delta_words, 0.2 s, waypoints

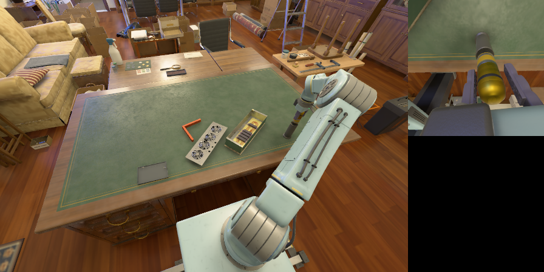R 487 597 635, -1 100 -1, 88 1 47, 44. Base. Camera 1523, 0 76 65, 100 0 0

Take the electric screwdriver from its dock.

R down 7 away 1 tipaway 0 close 8 B500500500
